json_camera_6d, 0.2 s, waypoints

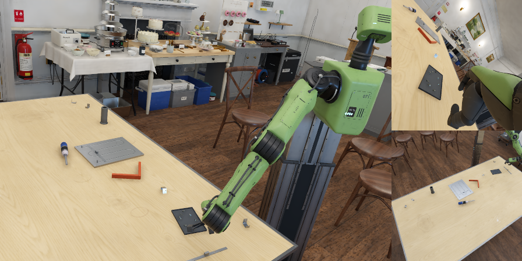R 48 329 1248, 8 70 71, -13 -70 70, 22, tips 16 21 106, 17 72 108, 6 43 74, -10 40 66. Base. Camera 1657, 15 -90 -40
{"arm": {"position": [0.048, 0.329, 1.248], "rotation": [-0.988, 0.150, -0.036, -0.132, -0.698, 0.704], "gripper": 0.022, "thumb": [0.016, 0.021, 0.106], "index": [0.017, 0.072, 0.108], "middle": [0.006, 0.043, 0.074], "ring": [-0.010, 0.040, 0.066]}, "base": [0.000, 0.000, 0.000]}

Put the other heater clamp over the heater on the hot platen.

{"arm": {"position": [0.076, 0.347, 1.224], "rotation": [-0.980, 0.180, -0.083, -0.186, -0.692, 0.698], "gripper": 0.022, "thumb": [0.016, 0.021, 0.106], "index": [0.016, 0.072, 0.108], "middle": [0.006, 0.043, 0.074], "ring": [-0.010, 0.041, 0.067]}, "base": [0.000, 0.000, -0.001]}
